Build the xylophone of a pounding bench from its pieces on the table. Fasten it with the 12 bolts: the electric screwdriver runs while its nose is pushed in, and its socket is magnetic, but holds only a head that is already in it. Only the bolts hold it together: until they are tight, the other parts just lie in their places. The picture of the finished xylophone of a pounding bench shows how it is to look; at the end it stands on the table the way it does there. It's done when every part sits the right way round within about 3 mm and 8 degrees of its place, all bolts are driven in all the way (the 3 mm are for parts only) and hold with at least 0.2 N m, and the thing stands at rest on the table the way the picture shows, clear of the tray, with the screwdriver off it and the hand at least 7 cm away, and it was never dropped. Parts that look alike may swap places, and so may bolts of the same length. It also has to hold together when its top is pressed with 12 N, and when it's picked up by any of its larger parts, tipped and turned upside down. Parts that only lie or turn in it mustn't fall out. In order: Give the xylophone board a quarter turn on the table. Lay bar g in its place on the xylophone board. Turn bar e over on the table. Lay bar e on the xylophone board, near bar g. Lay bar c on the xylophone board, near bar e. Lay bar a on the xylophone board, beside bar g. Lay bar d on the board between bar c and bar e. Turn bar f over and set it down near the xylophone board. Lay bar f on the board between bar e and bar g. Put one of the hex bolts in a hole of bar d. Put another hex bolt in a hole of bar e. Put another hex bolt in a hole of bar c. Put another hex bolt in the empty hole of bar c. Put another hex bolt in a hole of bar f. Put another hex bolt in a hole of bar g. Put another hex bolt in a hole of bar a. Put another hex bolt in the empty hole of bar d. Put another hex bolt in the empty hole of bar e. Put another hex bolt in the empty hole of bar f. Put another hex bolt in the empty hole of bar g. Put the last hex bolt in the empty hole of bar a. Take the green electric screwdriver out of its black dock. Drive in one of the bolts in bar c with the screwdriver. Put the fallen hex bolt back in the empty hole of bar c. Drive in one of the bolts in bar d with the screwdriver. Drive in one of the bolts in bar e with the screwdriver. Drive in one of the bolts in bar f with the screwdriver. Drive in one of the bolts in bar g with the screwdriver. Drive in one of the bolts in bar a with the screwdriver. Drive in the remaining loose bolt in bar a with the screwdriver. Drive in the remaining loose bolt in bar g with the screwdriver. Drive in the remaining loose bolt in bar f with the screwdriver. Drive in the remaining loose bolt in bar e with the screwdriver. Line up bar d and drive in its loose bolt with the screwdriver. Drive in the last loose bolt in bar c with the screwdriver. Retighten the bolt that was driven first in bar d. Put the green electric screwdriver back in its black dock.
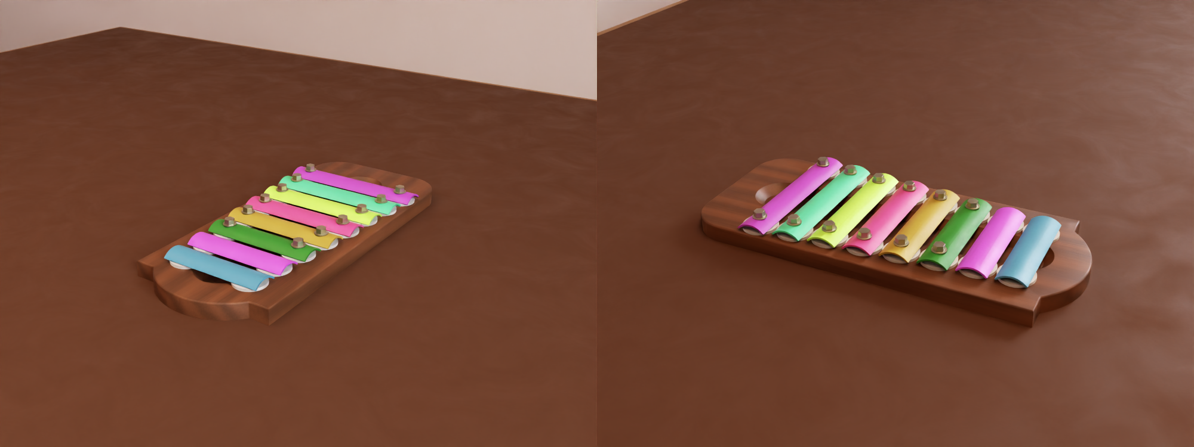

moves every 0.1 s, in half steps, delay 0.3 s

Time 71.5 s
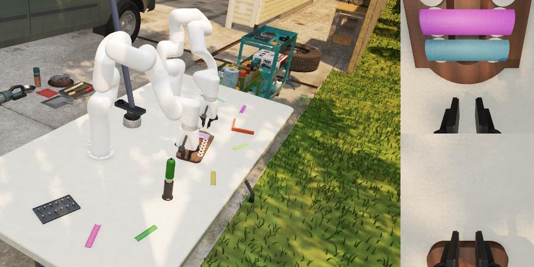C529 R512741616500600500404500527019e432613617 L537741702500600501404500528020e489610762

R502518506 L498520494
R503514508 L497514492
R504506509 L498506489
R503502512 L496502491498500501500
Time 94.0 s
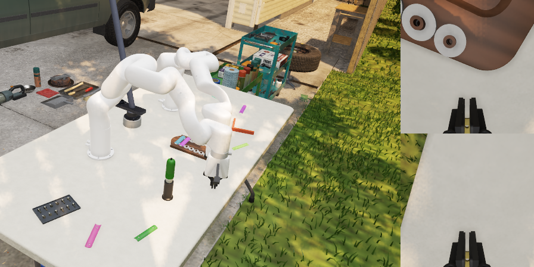C529 R546746574500600499400500503005e459631602 L547747610500600500600500497006e505651702

R500502507 L500502493
R500500507 L500504493
R499500510 L499502491
R501500512 L499502491
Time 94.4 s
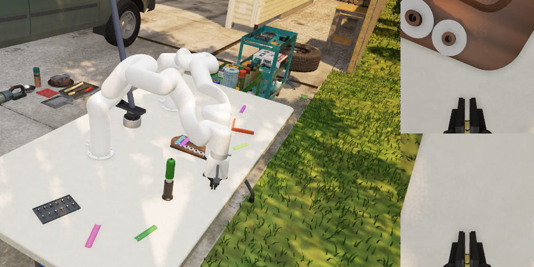C529 R546748575500600500400500502005e460632602 L547748609500600500600500497006e505653701

hold
R500502514
hold
hold
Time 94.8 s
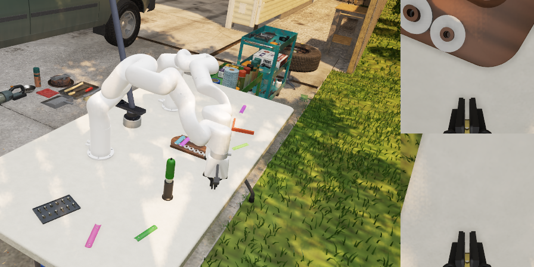C529 R546748575501600499400501503005e460631602 L547748609500600501600500497005e505654701

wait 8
R502498513 L496498491
R502488513 L496488491
R501474516 L497474492
R499462520503500501500 L496458498
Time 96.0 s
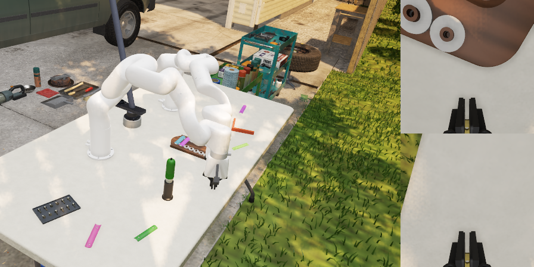C529 R546748575501600499400501503005e460631603 L547748609500600501600500497005e505654701

R494462530503502501500 L494452509497502499500
R482476553503506501500 L486468529497508499500
R472490574503508501500 L480484549497512499500
R465498588503512501500 L477492566497514499500
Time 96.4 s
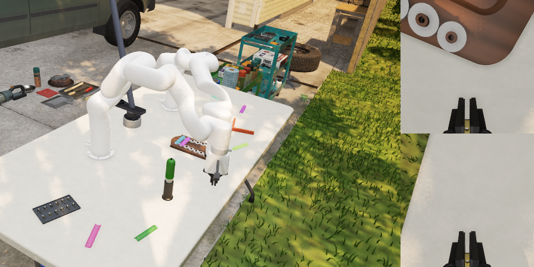C529 R545742576501600499400501504005e458629603 L547743609500600501600500497006e505652702

R461500593501514502500 L474490570497516499500
R459500597500514500500 L474490573497516499500
R457500598502514499500 L470494575498516501500
R458498595503514501500 L471494572498516501500
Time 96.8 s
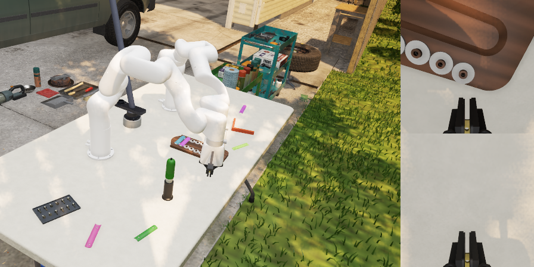C529 R539740588501600500401501512005e452624608 L543741622500600501599500489006e502640709

R459498597503512501500 L472494574497516499500
R460496599501512502500 L474494573497516499500
R460498596501514502500 L472494569498516501500
R462500598502514499500 L470494570498516501500
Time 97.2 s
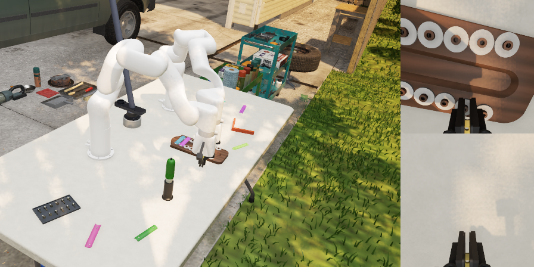C529 R530740606501600499403501524004e445619614 L538740639500600501598500478006e499628719

R462500595502512499500 L470494568497516499500
R468498586502510499500 L474492558497516499500
R474496580502510499500 L478494553497514499500
R481502565502508499500 L482500538497510499500
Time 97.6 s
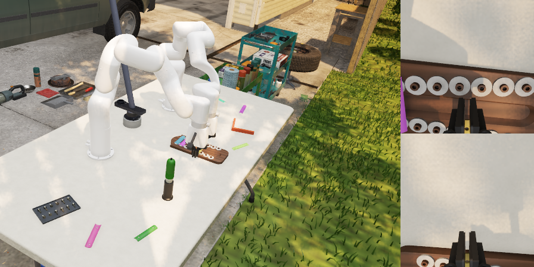C529 R522740624500600499406500534004e439616619 L533740656500600501595500467006e496619731

R487504549502504499500 L487504523498508501500
R497510528 L491508504
R503510519 L494510494
L495504489
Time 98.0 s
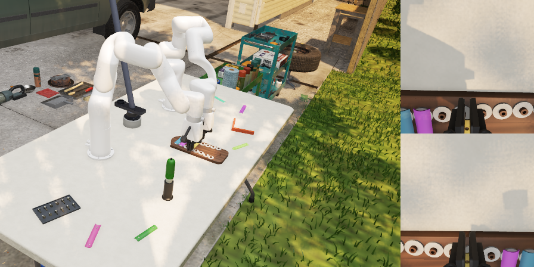C529 R516741637500600499409500542004e436615622 L530741667500600501592500460006e494615740

R506498513
L495494489
hold
hold
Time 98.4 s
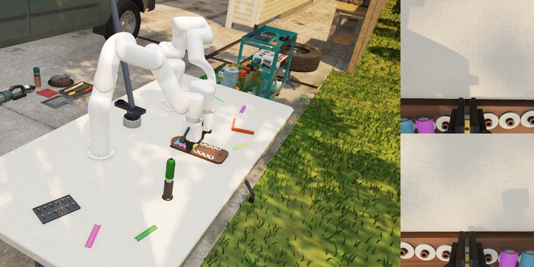C529 R516743638500600499409500542004e437615623 L530743669500600502591501459006e494615739

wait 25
R505498511 L497496488
R505502511 L497498488
R505502511 L495498489
R505500511
R507498510 L495496489
hold
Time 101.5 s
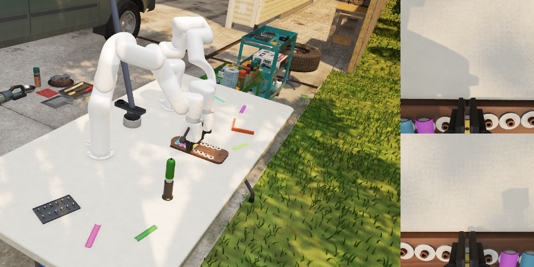C529 R516743638500600499409500542004e438615623 L530743669500600502591501459005e494615739

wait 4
R504498509 L496496491
R503498505 L497498492
R502498503 L499498496
R501500502 L501498497497500499500
R499500498502500499500 L501498502
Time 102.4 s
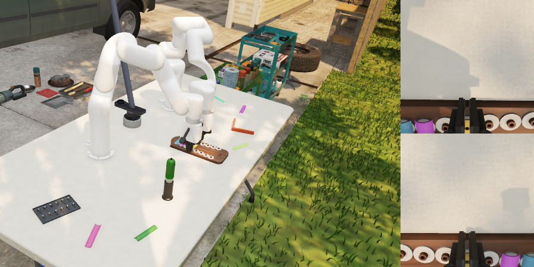C529 R516744638500600499409500542004e438615623 L530744669500600502591501459005e494615739

R499498496502500499504 L502498503
R498490494 L502492506
R498480494500500500511 L503482508500500500510
R497474492 L503474505
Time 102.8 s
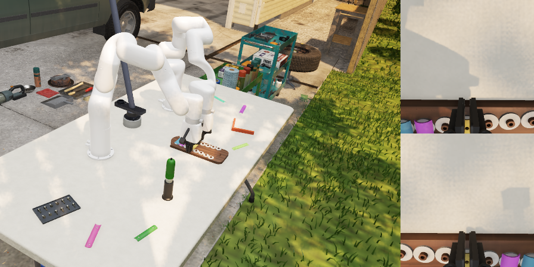C529 R515744638500600500409500541005e438615622 L530743669500600500591500458006e494615739

R496476491500500500516 L506476508500500500524
R495476489 L503476512
R496476486500500500519 L507476514500500500525
R494474484 L507476514
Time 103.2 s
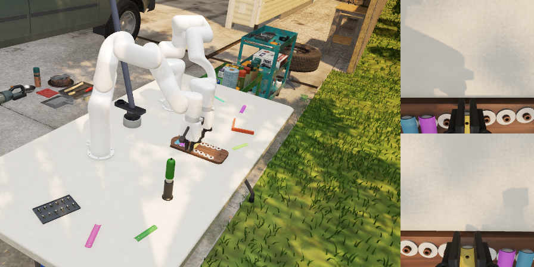C529 R515740637501600500409501541016e435614622 L530740670500600500591500458007e493614743

R493480486501500502510 L507480514500500500511
R494482492 L504482509500500500500
R497486492 L503488508
L501492504
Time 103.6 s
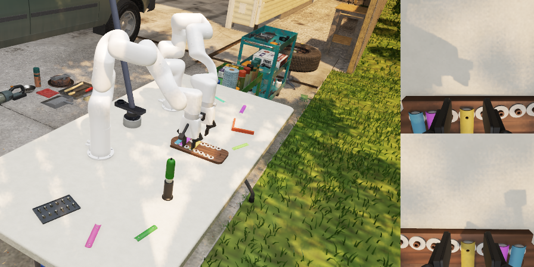C529 R514735634501600500409501541041e430612621 L532735673500600500591500458041e492612748

hold
L500500500
hold
hold
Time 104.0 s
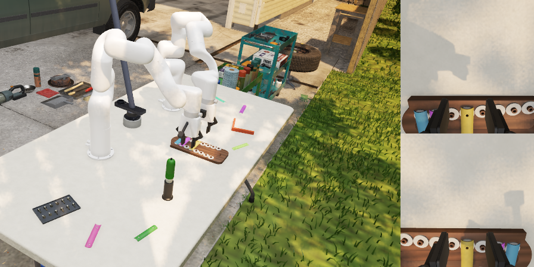C529 R513732633500600501409500541045e427612620 L532732674500600500591500458045e491612751

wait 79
L512500499500502500500
L529500497500506500500
L556502494500514500500
L579504493500520500500
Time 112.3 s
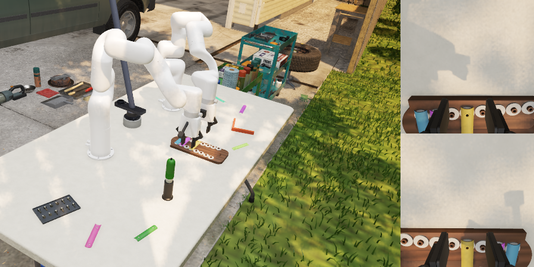C529 R513732633500600501409500541045e427612620 L532732674500600500591500458045e491612751

L600504491500524500500
L610502492500526500500
L606504490500526500500
L609504490500526500500
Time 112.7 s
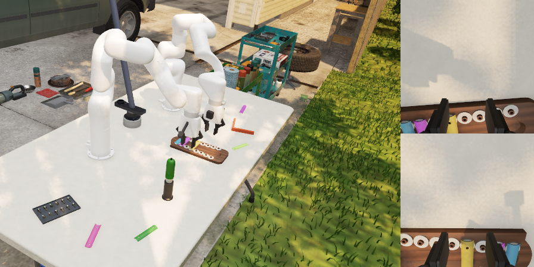C529 R513732633500600501409500541045e427612620 L545733673500600500586500448045e494613746

L608506489500528500500
L605504488499526498500
L590516491500522500500
L564530496500514500500
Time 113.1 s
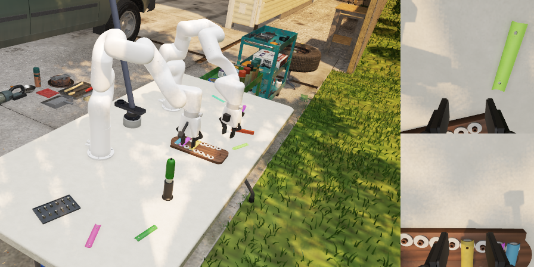C529 R513732633500600501409500541045e427612620 L568734671500600500574501433045e503618737

L531542496500508500500
L512540497
L503528501
L498514501499500498500
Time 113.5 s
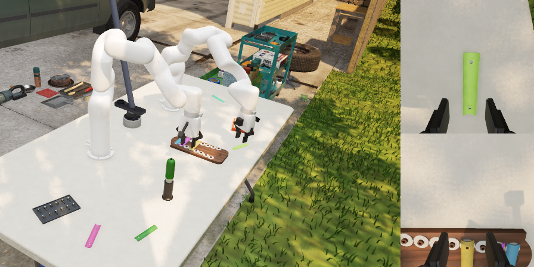C529 R513732633500600501409500541045e427612620 L585738670499600501564501423045e513626730

hold
hold
hold
hold
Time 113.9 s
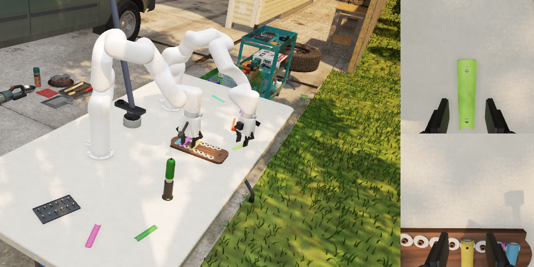C529 R513732633500600501409500541045e427612620 L586743669500600500563500422045e516628728

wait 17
L500500500500500500494
hold
L503504501500500500484
L504506499
L503510498500500500487
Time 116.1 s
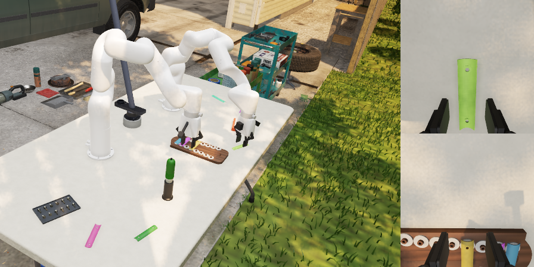C529 R513732633500600501409500541045e427612620 L585743669500600500563500422045e515628728

L502510496
L502510499
L503506501
L500504500
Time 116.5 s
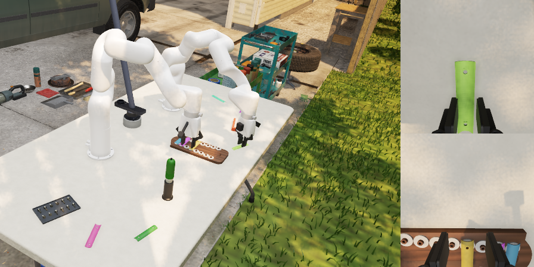C529 R513732633500600501409500541045e427612620 L586745669500600500563500422022e516629727

L498508501
L500508500
L500508500
L500506500
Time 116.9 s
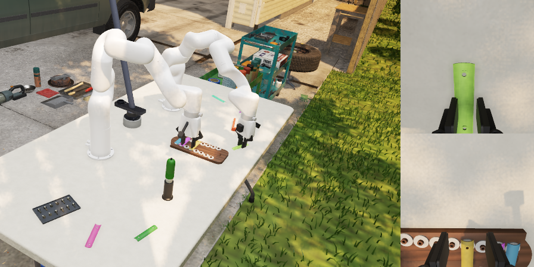C529 R513732633500600501409500541045e427612620 L586746669500600500563500422023e517630726

hold
L500502500
L500500500
hold
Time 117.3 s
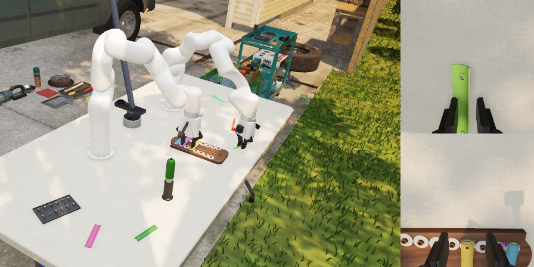C529 R513732633500600501409500541045e427612620 L586747669500600500563500422023e517630726

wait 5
L500500500500500500496
L498500501
L497500502500500500491
L497500502
L497500502500500500497
L498500504
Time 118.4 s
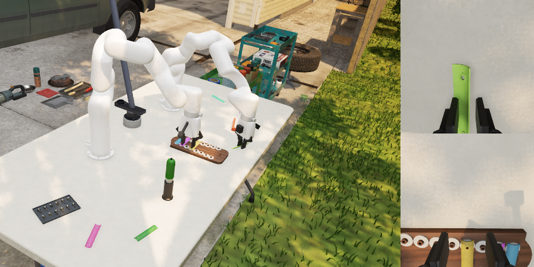C529 R513732633500600501409500541045e427612620 L586747669500600500563500422017e517630726

L496500505
hold
L499498503
L498498501500500500497
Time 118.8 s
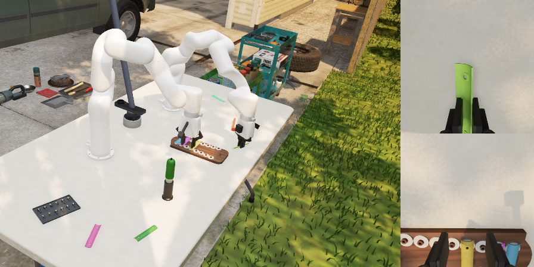C529 R513732633500600501409500541045e427612620 L585747670500600500563500422010e517630726

L499498503
L498500501500500500497
L498502501
L498502501
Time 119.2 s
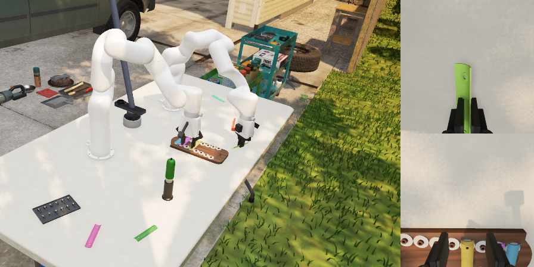C529 R513732633500600501409500541045e427612620 L585747670500600500563500422006e516629727

L498502501
L498500501
L498500501
L500498500
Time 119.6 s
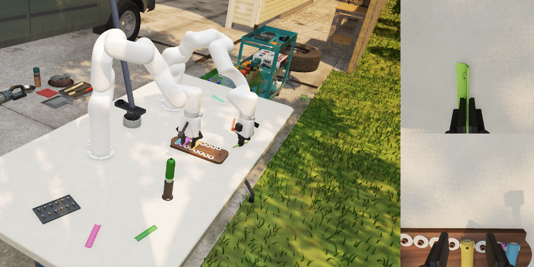C529 R513732633500600501409500541045e427612620 L585746671500600500563500422002e516629727

L500494500
L500492500
L502490499
L500494500
